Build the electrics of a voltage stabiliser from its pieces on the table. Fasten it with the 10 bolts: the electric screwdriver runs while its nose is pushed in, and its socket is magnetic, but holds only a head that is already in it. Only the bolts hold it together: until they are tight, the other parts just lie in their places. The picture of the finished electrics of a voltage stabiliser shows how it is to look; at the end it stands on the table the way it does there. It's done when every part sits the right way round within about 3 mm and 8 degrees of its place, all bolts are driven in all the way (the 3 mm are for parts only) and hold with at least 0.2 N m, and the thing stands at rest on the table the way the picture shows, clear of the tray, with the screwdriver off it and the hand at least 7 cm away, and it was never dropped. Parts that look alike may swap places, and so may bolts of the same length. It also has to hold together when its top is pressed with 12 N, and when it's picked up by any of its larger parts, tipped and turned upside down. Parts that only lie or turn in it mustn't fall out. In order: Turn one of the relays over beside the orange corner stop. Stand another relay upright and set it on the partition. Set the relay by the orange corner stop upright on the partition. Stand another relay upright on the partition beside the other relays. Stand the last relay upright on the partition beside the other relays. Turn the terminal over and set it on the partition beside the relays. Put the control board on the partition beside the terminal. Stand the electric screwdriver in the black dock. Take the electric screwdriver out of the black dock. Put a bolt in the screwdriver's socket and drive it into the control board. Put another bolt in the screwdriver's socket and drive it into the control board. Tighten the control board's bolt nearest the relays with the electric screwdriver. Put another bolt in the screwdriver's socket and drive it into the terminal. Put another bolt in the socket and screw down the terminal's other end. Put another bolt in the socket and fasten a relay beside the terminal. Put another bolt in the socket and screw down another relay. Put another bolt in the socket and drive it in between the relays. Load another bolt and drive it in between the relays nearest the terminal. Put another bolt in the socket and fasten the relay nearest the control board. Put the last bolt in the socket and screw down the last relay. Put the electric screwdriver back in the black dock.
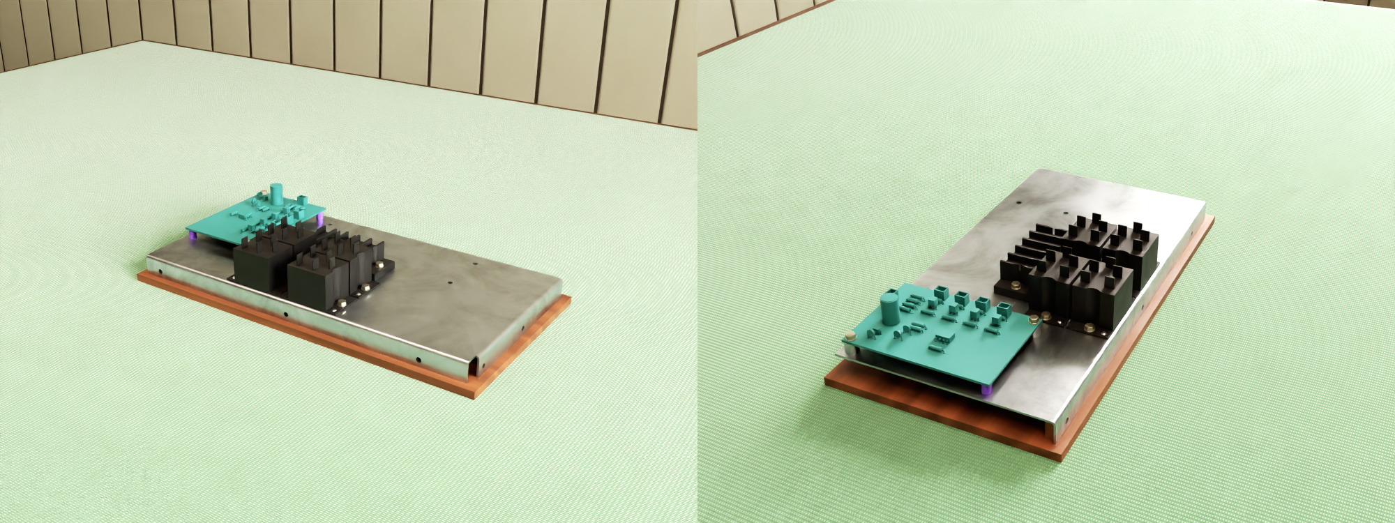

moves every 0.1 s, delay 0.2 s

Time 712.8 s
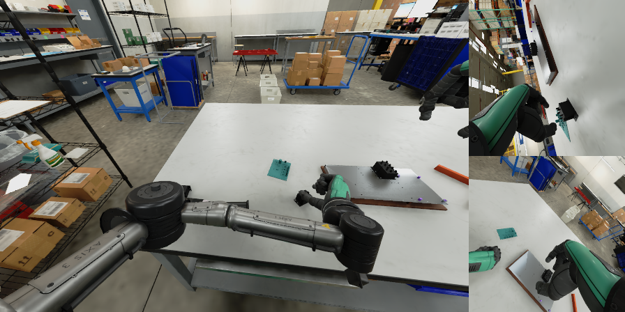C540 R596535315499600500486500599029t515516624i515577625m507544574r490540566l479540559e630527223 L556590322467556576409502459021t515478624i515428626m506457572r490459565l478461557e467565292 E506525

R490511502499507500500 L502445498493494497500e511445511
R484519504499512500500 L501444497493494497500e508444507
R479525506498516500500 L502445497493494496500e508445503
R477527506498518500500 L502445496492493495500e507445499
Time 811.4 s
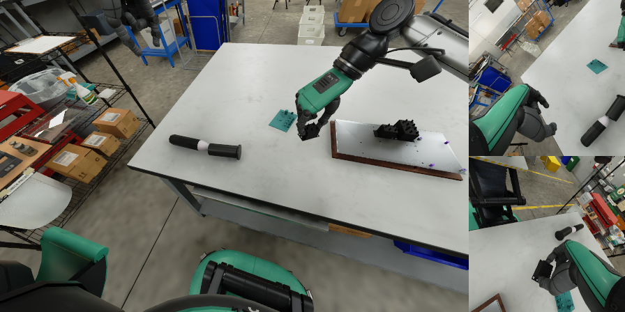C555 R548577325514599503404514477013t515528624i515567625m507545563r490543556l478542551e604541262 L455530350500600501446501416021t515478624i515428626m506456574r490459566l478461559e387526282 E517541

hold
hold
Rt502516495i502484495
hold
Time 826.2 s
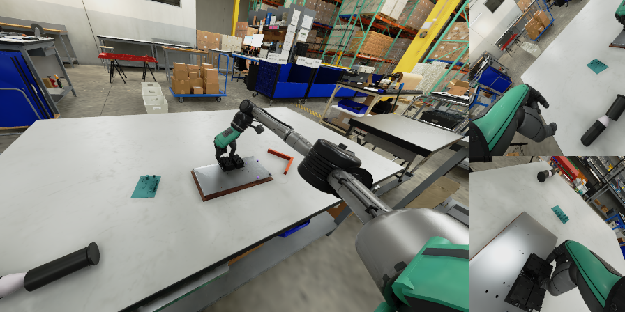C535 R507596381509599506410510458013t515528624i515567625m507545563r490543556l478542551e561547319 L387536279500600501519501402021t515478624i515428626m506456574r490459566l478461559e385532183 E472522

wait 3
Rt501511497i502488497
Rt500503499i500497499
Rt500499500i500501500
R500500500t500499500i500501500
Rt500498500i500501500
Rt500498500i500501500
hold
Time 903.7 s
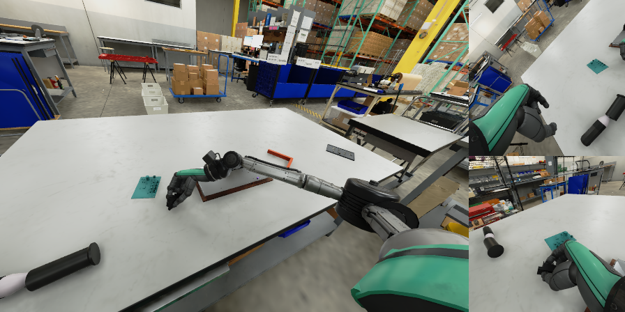C535 R470599328461571441417499555000t512540623i516558625m507545562r490543555l479542551e586563309 L386536280500600501519501402021t515478624i515428626m506456574r490459566l478461559e385532184 E472522

R502504501506501495500
R501504500507501495500
R501504500507501494500
R501504499507500494500
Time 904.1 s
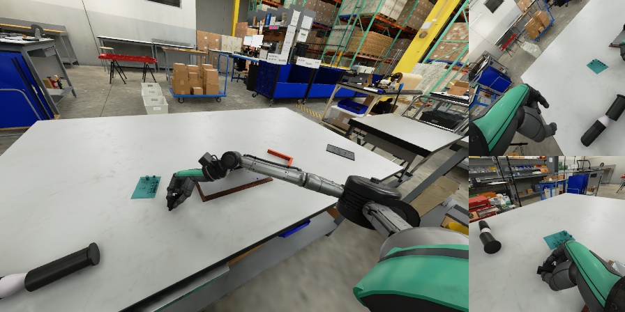C535 R470600328465577447416500555000t513540623i516559625m507545562r490543556l479542551e586561309 L386536280500600501519501402021t515478624i515428626m506456574r490459566l478461559e385532183 E472522

R500503499507500495500
R499503499508500495500
R500505498508500495500t503513495
R500505499507500496500
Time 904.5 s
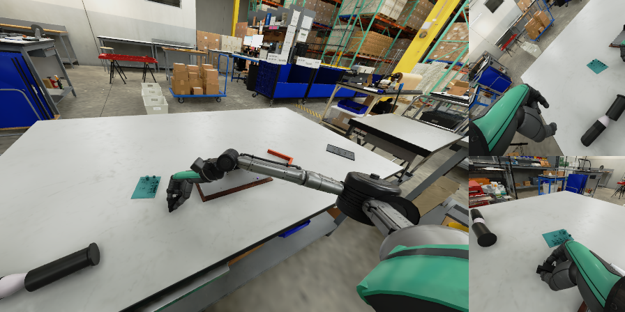C535 R470602328471585456417500555000t515540623i516559625m507545562r490543556l479542551e585559310 L386536280500600501519501402021t515478624i515428626m506456574r490459566l478461559e385532183 E472522

R500504499504500498500
Rt502513495
hold
hold
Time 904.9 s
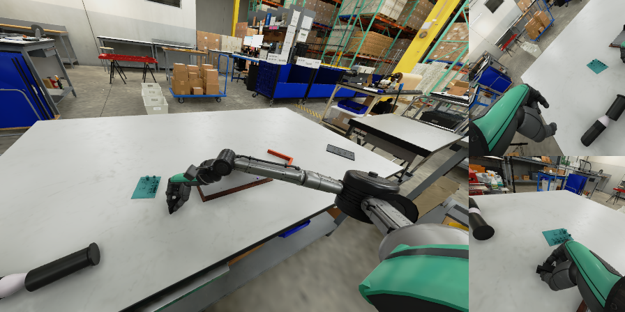C535 R470604327476590464417500555000t515540623i516558625m507545562r490543556l479542551e584558311 L386536280500600501519501402021t515478624i515428626m506456574r490459566l478461559e385532183 E472522

hold
hold
Rt501513495
hold
hold
R500503500
R500505500
R500500500500500500500t501513495
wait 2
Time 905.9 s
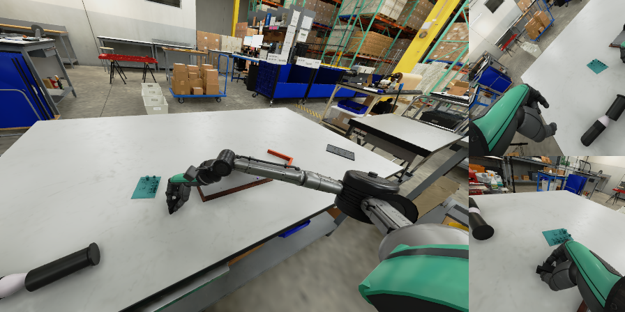C535 R470604328475590464417499555000t515539623i516558625m507545562r490543556l479542551e584558311 L386536280500600501519501402021t515478624i515428626m506456574r490459566l478461559e385532183 E472522

hold
Rt500513495
hold
hold
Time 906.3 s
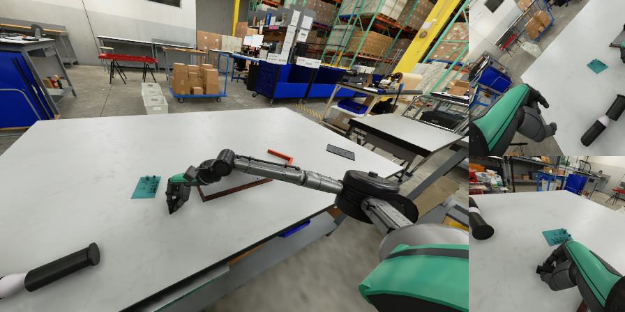C535 R470604327476590464417499555000t514539623i516558625m507545562r490543556l479542551e585558311 L386536280500600501519501402021t515478624i515428626m506456574r490459566l478461559e385532183 E472522

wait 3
Ri503486495
hold
hold
Rt499514495
hold
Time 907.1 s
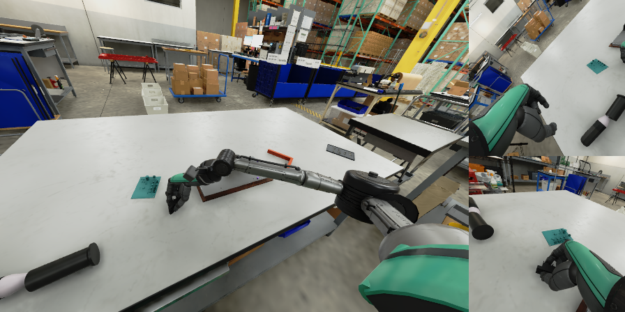C535 R470604328476590464417499555000t515539623i517558625m507545562r490543556l479542551e584558311 L386536280500600501519501402021t515478624i515428626m506456574r490459566l478461559e385532183 E472522

R500500499499500500500
hold
hold
hold
hold
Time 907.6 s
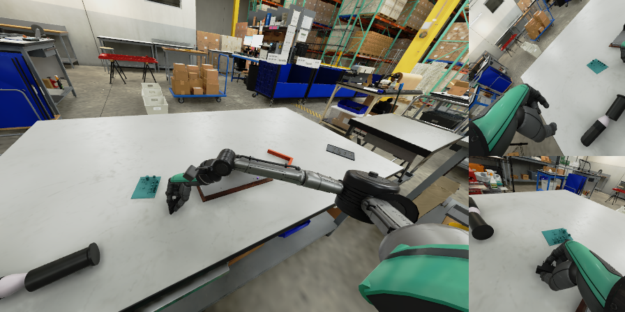C535 R470604327476590464417500556000t515539623i517558625m507545562r490543556l479542551e585558311 L386536280500600501519501402021t515478624i515428626m506456574r490459566l478461559e385532183 E472522

hold
Rt498514494
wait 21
Rt498514495
hold
hold
hold
Rt497514494
hold
hold
hold
hold
hold
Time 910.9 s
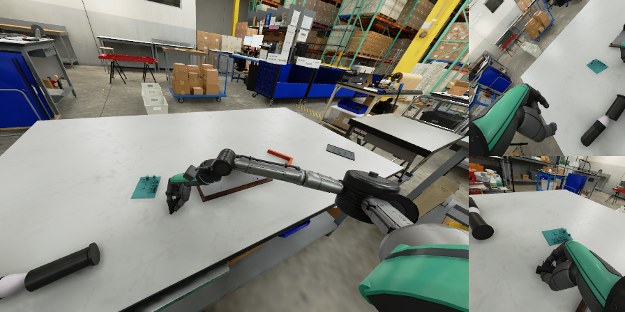C535 R470604327476590464417500556000t514539623i517558625m507545562r490543556l479542551e585558311 L386536280500600501519501402021t515478624i515428626m506456574r490459566l478461559e385532183 E472522

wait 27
Rt498510496i501491497
Rt499503499i500497499
Rt500499500i500501500
Rt500499500i500502500
Rt500498500i500502500
Rt500498500i500503500
Rt500492500i500507500m500500502r500499502l500499501
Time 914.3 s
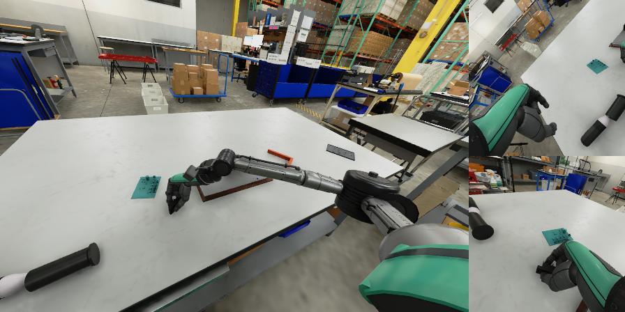C535 R470604327476590464417500556000t514537623i517559625m507545562r490543556l479542551e585558311 L386536280500600501519501402021t515478624i515428626m506456574r490459566l478461559e385532183 E472522

Rt501487501i499514501m500499505r500497504l500498504
Ri499515501m500499506r500497509l500499503
Rt501493501i499512500m500500506r500499507l500498505
Ri499508500m500500506r501499506l500499505
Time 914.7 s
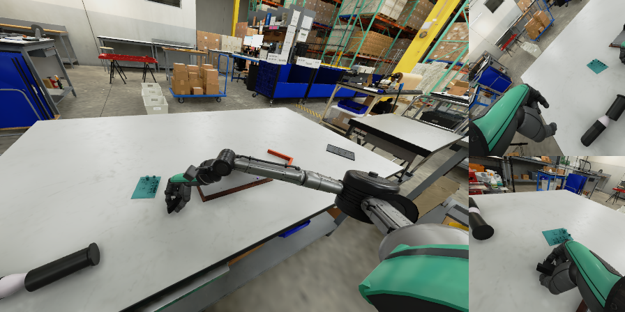C535 R470604327476590464417500555011t514530624i516566625m507545565r490542558l479541552e585558311 L386536280500600501519501402021t515478624i515428626m506456574r490459566l478461559e385532183 E472522

Ri499504500m500499505r500500507
R500499500t500499500r500500506
R501495501i500499500l500500501
R502489503i500498500r500500502
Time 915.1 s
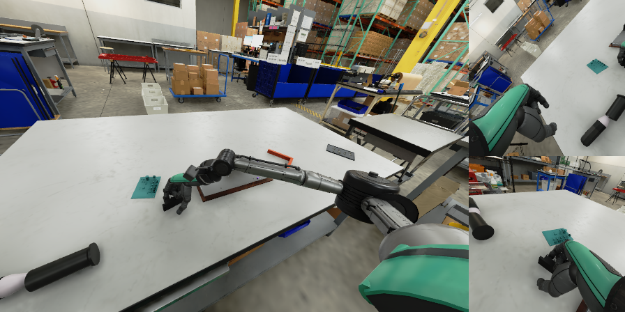C535 R470604327476590464417500555023t515523625i514578625m507544573r490540567l479539558e585558311 L386536280500600501519501402021t515478624i515428626m506456574r490459566l478461559e385532183 E472522

R502481504i500497500m500500501r500500498
R503477504i500496500r500500496
R503475504i501496500
R503476504
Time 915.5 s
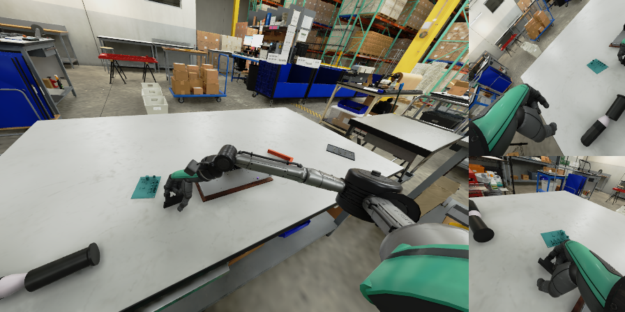C535 R471600328476590464417500555023t515522625i514577625m507543574r490540570l479539559e585557311 L386536280500600501519501402021t515478624i515428626m506456574r490459566l478461559e385532183 E472522

R502485503i500497500r500500499
Ri500498500
hold
hold
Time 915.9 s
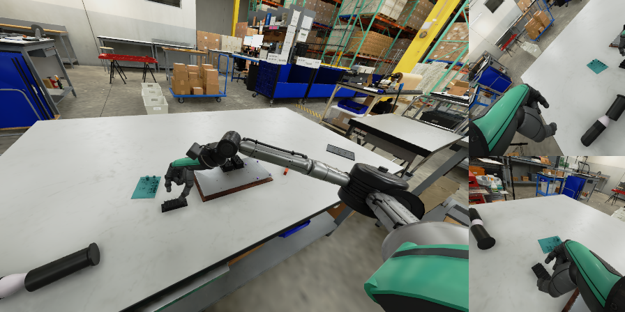C535 R472591330475590464417500556021t515522625i515573625m507543574r490540567l478539559e586554311 L386536280500600501519501402021t515478624i515428626m506456574r490459566l478461559e385532183 E472522

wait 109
Rt501499500i500501500
R499499500502496499500t501494500i500506500
R498499500504489497500t501488500i500512500
R498499499506484497500t500484500i500515500
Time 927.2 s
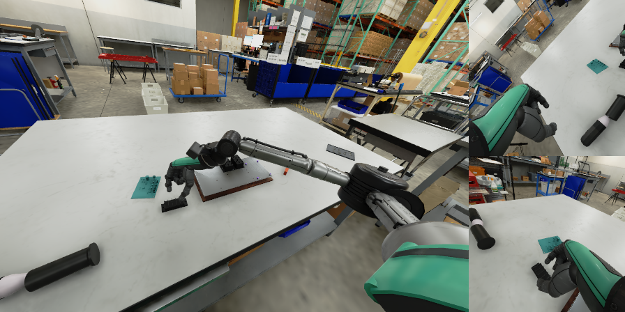C535 R472591330476590464416500555021t515522625i515572625m507543574r490540566l478539559e586554311 L386536280500600501519501402021t515478624i515428626m506456574r490459566l478461559e385532183 E472522

R498499499507483497500i500511500
R499499499507483497500
R499499499507483498500
R499499499507483498500
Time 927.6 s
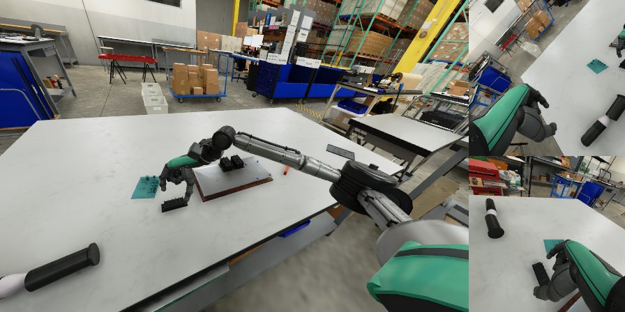C535 R472591330488594468406500535045t515506625i515588625m507543574r490540566l478539559e581554313 L386536280500600501519501402021t515478624i515428626m506456574r490459566l478461559e385532183 E472522

R499500499508483498500e490496504
R499500499508483499500
R499500499507483500500
R499500499507484500500
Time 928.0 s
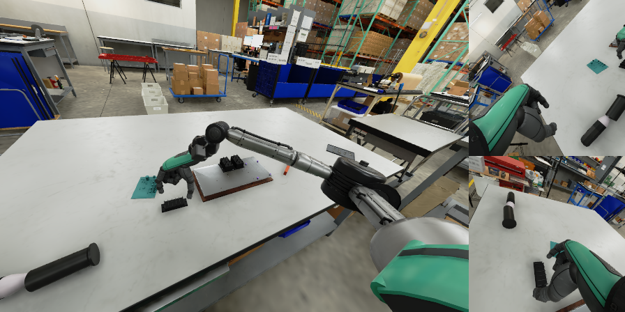C535 R472591330498597477401500511047t515505625i515588625m507543574r490540566l478539559e577554315 L386536280500600501519501402021t515478624i515428626m506456574r490459566l478461559e385532183 E472522

R499500498508484500500
R500500499508483501500
R500500499507483501500
R500500499507483502500
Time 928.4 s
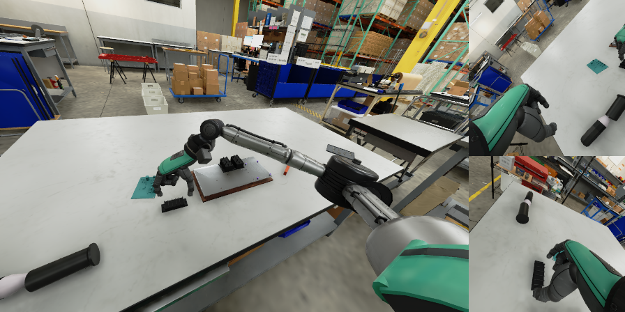C535 R472591330502599486401500490047t515505625i515588625m507543574r490540566l478539559e573554316 L386536280500600501519501402021t515478624i515428626m506456574r490459566l478461559e385532183 E472522

R499500499507483502500
R498503500505488502500
R495508503502494501500
R496508505
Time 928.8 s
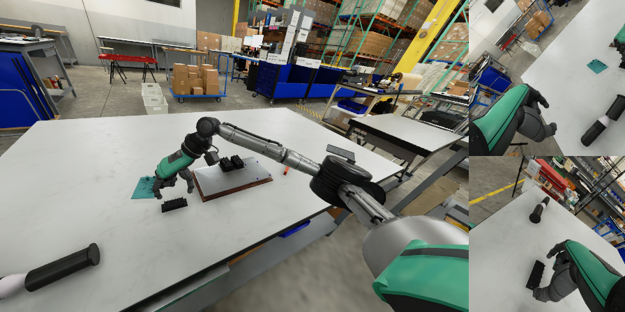C535 R472592330501600497406500465047t515505625i515588625m507543574r490540566l478539559e570554317 L386536280500600501519501402021t515478624i515428626m506456574r490459566l478461559e385532183 E472522

R498504503
hold
R500500499
hold
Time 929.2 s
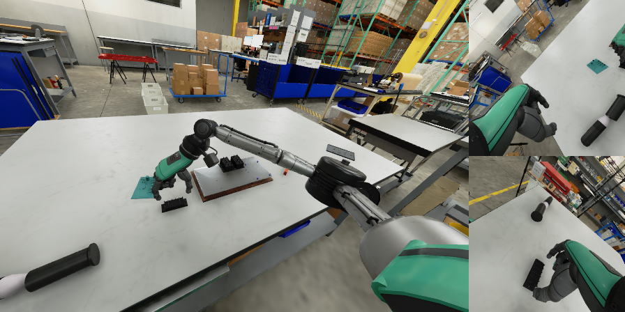C535 R470594332501600499408500460047t515505625i515588625m507543574r490540566l478539559e568555317 L386536280500600501519501402021t515478624i515428626m506456574r490459566l478461559e385532183 E472522

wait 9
Ri500499500
R500504500t500501500i500498500
R501511499t500508500i500492500m500500498r500500498l500500499
R501516499t501514500i501486500m500500497r500500497l501500497e502503499
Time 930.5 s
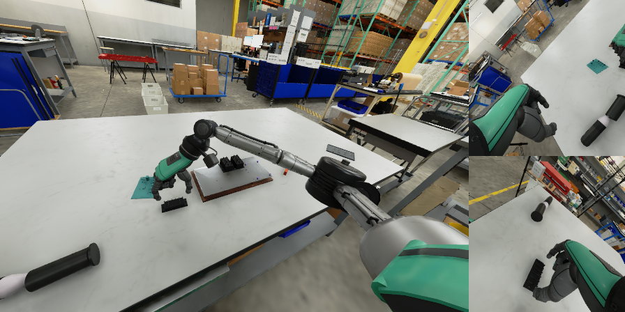C535 R470594331501600499408500460046t515505625i515588625m507543574r490540566l478539559e568555317 L386536280500600501519501402021t515478624i515428626m506456574r490459566l478461559e385532183 E472522

R500516499t499500500i500502500m499500500r500501500l500500501
R500513500501500500500t500495500m500500502r500500501
R500511499l500500502
R500507499
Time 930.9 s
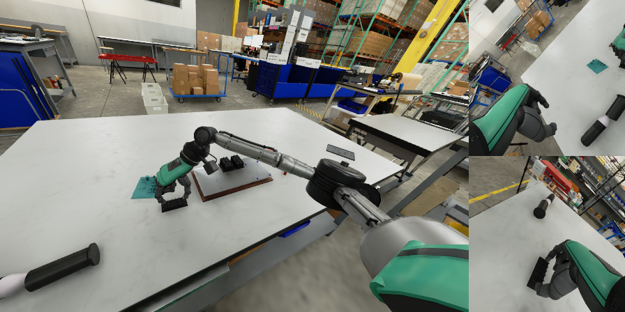C535 R470600331501600499408500461032t516514625i516579626m506543572r490540564l479539558e569557316 L386536280500600501519501402021t515478624i515428626m506456574r490459566l478461559e385532183 E472522

hold
hold
Rt500503500i500497500
Rt500504500i500495500
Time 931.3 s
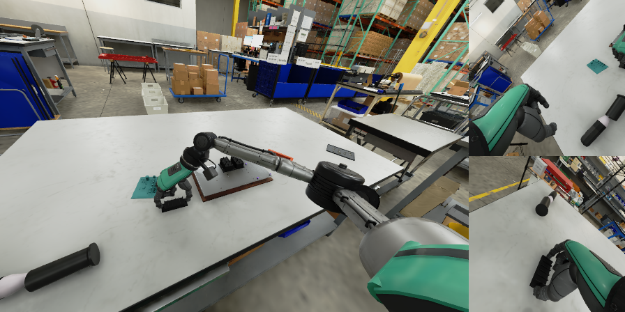C535 R470603331501600499408501460044t516507625i515587625m507543575r490540566l479539560e569558316 L386536280500600501519501402021t515478624i515428626m506456574r490459566l478461559e385532183 E472522

Ri500495500
Rt500503500i500495500
Rt500503500i500495500
Ri500495500
Rt500503500i500495500
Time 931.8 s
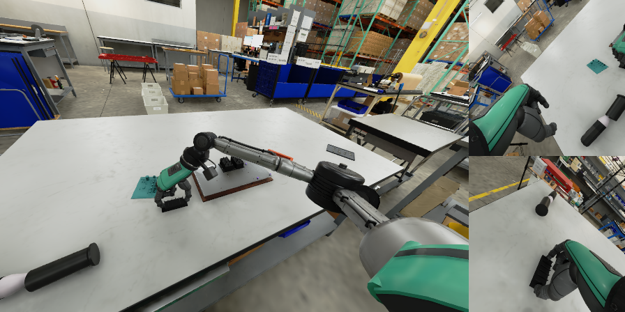C535 R470603331501600499408501460038t516510625i515582625m507543575r490540566l479539560e569558316 L386536280500600501519501402021t515478624i515428626m506456574r490459566l478461559e385532183 E472522

Ri500497500m500500499
Rt500509499i501491499m500500497r500500498l500500498
Rt501516498i502485498r500500497l501500497
Rt501517498i502483497m500500497r500500497
Rt501518497i502481496m500500497r500500497l501501497
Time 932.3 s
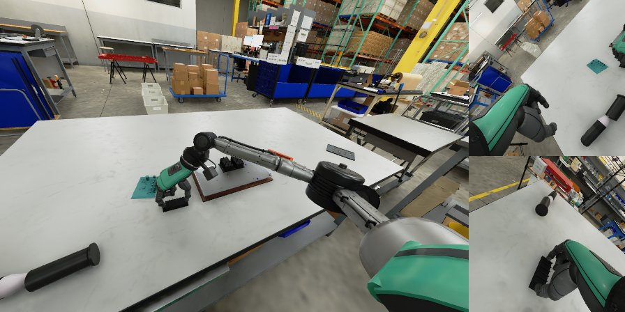C535 R470603331501600499408501460033t515513625i515578625m507543573r490540565l479539559e569558316 L386536280500600501519501402021t515478624i515428626m506456574r490459566l478461559e385532183 E472522

Rm500500497r500500497
Rt501519497i501482497m500500497r500500497l500500498
Rm500500497r500500497l500500498
Rt501518497m500500497l500500498
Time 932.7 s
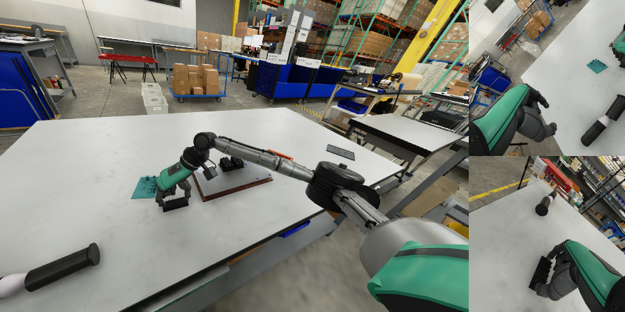C535 R470603331501600499408501460032t516513624i516577625m507543569r490540561l479540555e569558316 L386536280500600501519501402021t515478624i515428626m506456574r490459566l478461559e385532183 E472522

Rm500500497r500501497l500501498
Rm500500497l500501498
Rm500501498
Rm500501498r500501499l500501499
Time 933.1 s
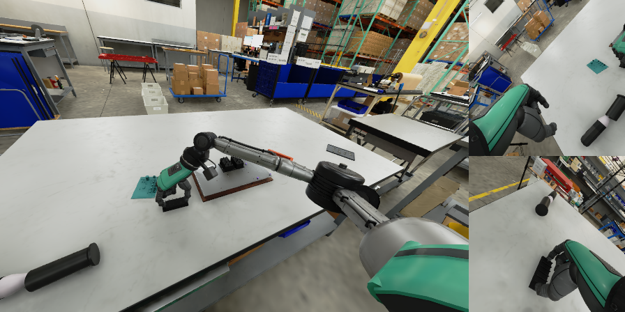C535 R470603331501600499408501460032t516514624i515577625m507544565r490541558l479540552e569558316 L386536280500600501519501402021t515478624i515428626m506456574r490459566l478461559e385532183 E472522

Rm500501499
Rr500502499
hold
hold
Rr499501500
hold
hold
Rt500518498
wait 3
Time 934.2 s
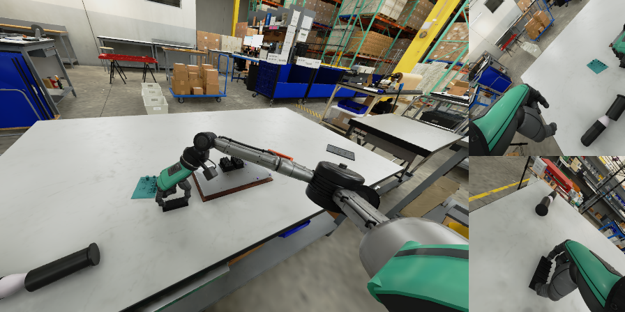C535 R470603331501600499408501460032t516514624i515577625m507545563r490543556l478541551e569558316 L386536280500600501519501402021t515478624i515428626m506456574r490459566l478461559e385532183 E472522

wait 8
Rt501518497
R500499500
R500490500
R501480501
R508472505
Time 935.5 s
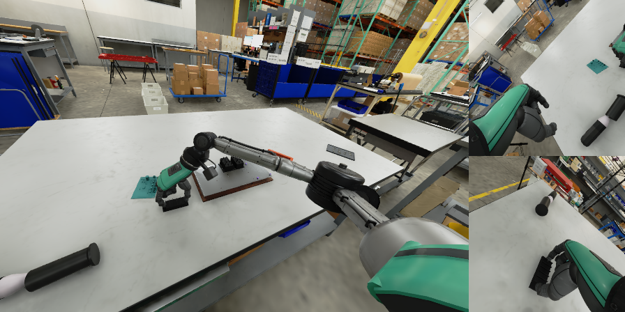C535 R470603331501600499408501460032t515514624i515577625m507545563r490543556l478541551e569558316 L386536280500600501519501402021t515478624i515428626m506456574r490459566l478461559e385532183 E472522

R516470510500499500500
R526474520
R536482528e519489498
R541488533500499500500
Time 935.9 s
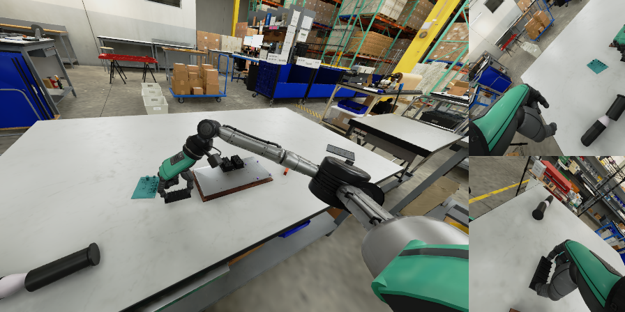C535 R473593333501600500408501460032t515514624i515577625m507545563r490543556l478541551e571554317 L386536280500600501519501402021t515478624i515428626m506456574r490459566l478461559e385532183 E472522

R541490534500498500500
R541491534
R541491534500499499500
R540491533500499499500e508491499
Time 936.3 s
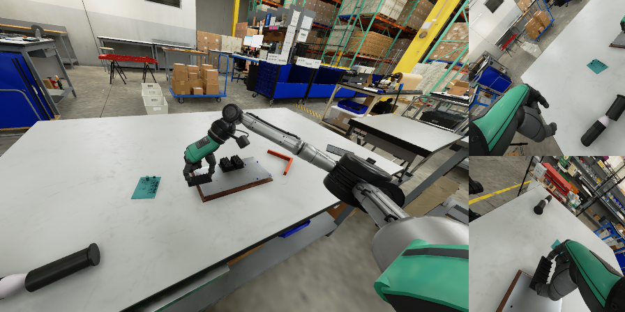C535 R489587346500600500409500458032t515514624i515577625m507545563r490543556l478541551e578551315 L386536280500600501519501402021t515478624i515428626m506456574r490459566l478461559e385532183 E472522

R539493532500499499500
R537495529500499499500
R533498526500499499500
R526507521
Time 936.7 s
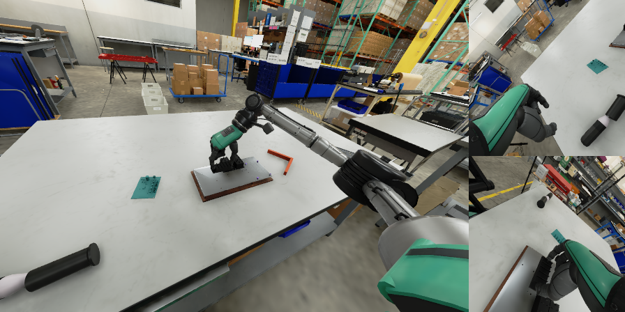C535 R506584360501600500410500457032t515514624i515577625m507545563r490543556l478541551e582548314 L386536280500600501519501402021t515478624i515428626m506456574r490459566l478461559e385532183 E472522

R519518516
R511524508
R504524502
R500520499
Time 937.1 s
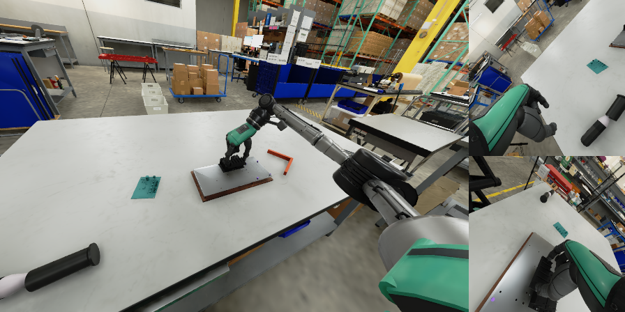C535 R517585368501600499410501456032t515514624i515577625m507545563r490543556l478541551e582548315 L386536280500600501519501402021t515478624i515428626m506456574r490459566l478461559e385532183 E472522

R499515499e501502499
R500508499
R500503500
hold
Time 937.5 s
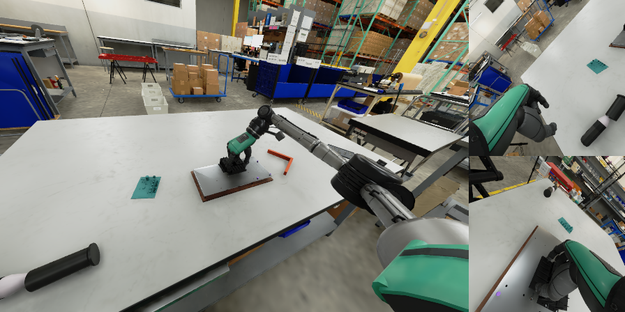C535 R519595369502600499410501456032t515514624i515577625m507545563r490543556l478541551e582551314 L386536280500600501519501402021t515478624i515428626m506456574r490459566l478461559e385532183 E472522

hold
Rt502518497
hold
hold
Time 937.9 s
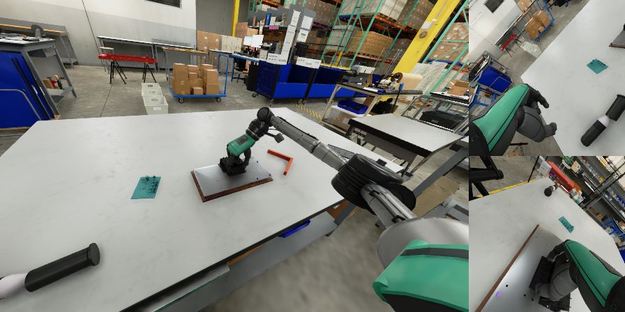C535 R519596369502600500410501456032t515514624i515577625m507545563r490543556l478541551e582551314 L386536280500600501519501402021t515478624i515428626m506456574r490459566l478461559e385532183 E472522

Rt501518497
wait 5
Rt500518497
hold
hold
hold
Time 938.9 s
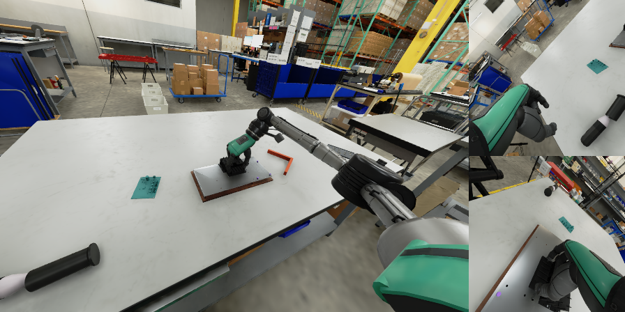C535 R519596369502600500410501456032t516514624i515577625m507545563r490543556l478541551e582551314 L386536280500600501519501402021t515478624i515428626m506456574r490459566l478461559e385532183 E472522

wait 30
Ri502481496
hold
hold
hold
Ri502482497
hold
hold
hold
hold
R500500500500499500500
R499501501
R498502502500499500500
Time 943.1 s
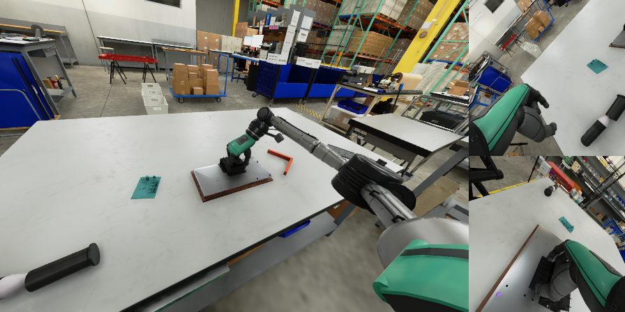C535 R519596369502600500410501456032t515514624i515577625m507545563r490543556l478541551e582551314 L386536280500600501519501402021t515478624i515428626m506456574r490459566l478461559e385532183 E472522

R498502503
R499502502
hold
R501501500
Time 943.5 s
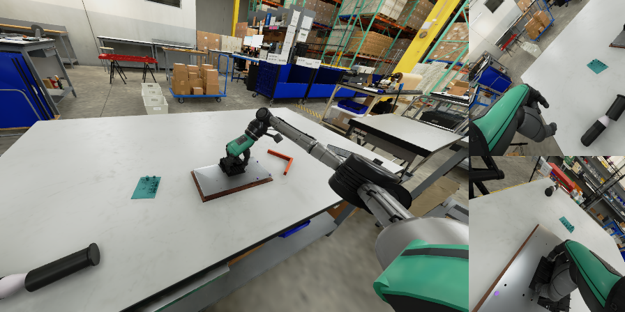C535 R518597370502600499411501455032t515514624i515577625m507545563r490543556l478541551e580551315 L386536280500600501519501402021t515478624i515428626m506456574r490459566l478461559e385532183 E472522

R501502500
hold
Rt501518498
hold
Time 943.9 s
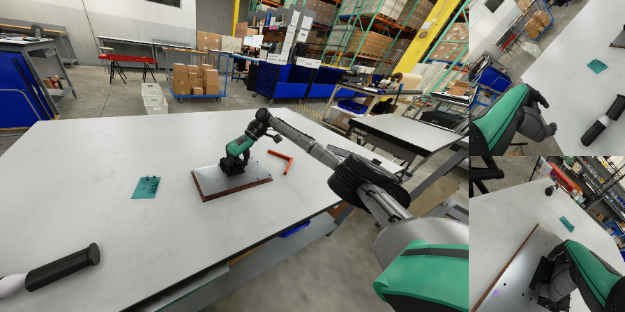C535 R518598370501600500411501455032t515514624i515577625m507545563r490543556l478541551e580551315 L386536280500600501519501402021t515478624i515428626m506456574r490459566l478461559e385532183 E472522

hold
hold
hold
hold
